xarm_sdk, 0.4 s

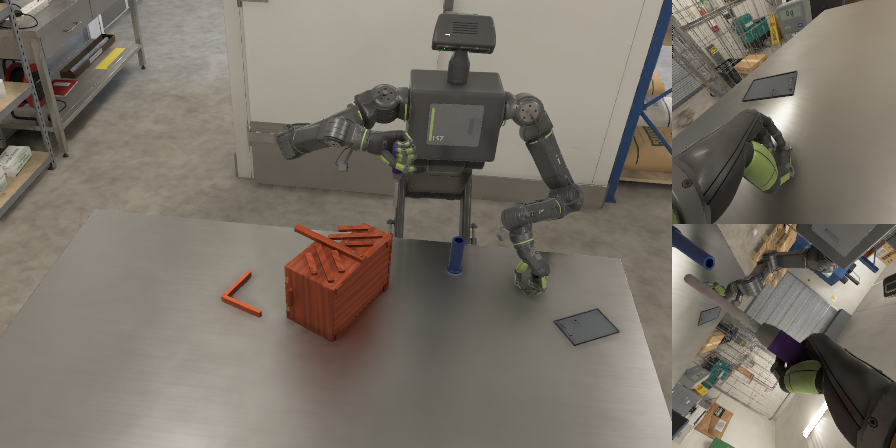R 470 -140 1170, 74 66 -13, -67 74 -9, 0, tips 35 63 103, 20 37 69, 6 36 68, -9 33 63, -22 37 55. L 472 220 758, 25 -15 -96, -61 -79 -4, 1, tips 18 -35 106, 18 -59 107, 7 -44 74, -10 -41 66, -21 -39 59. Base. Camera 1960 -254 2090, -80 -5 -60, -7 100 1
right.set_servo_cartesian([470.2, -140.4, 1170.3, -146.5, 81.1, -104.4])
right.set_gripper_position(0)
right.move_thumb(35.1, 63.4, 102.9)
right.move_index(19.9, 36.8, 68.9)
right.move_middle(5.8, 35.9, 68.2)
right.move_ring(-9.3, 32.5, 63.4)
right.move_little(-21.9, 37.3, 54.7)
left.set_servo_cartesian([471.9, 220.4, 757.8, -177.6, -16.7, -38.5])
left.set_gripper_position(6)
left.move_thumb(17.6, -35.5, 106.5)
left.move_index(18.3, -58.7, 107.4)
left.move_middle(6.7, -43.7, 73.7)
left.move_ring(-10.1, -40.5, 65.6)
left.move_little(-21.0, -38.8, 59.5)
base.move(0.0, 0.0, 0.0)

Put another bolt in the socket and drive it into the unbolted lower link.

right.set_servo_cartesian([470.2, -140.5, 1170.6, -147.3, 80.9, -105.3])
right.move_thumb(34.0, 65.8, 101.4)
right.move_index(21.0, 44.8, 57.9)
right.move_middle(6.1, 43.9, 59.2)
right.move_ring(-10.1, 42.6, 51.5)
right.move_little(-21.8, 37.3, 54.8)
left.set_servo_cartesian([471.1, 220.6, 756.4, -177.6, -16.7, -38.5])
left.set_gripper_position(4)
left.move_index(18.1, -58.5, 107.2)
left.move_middle(6.7, -43.8, 73.8)
left.move_ring(-10.1, -40.6, 65.6)
left.move_little(-20.8, -38.7, 59.5)
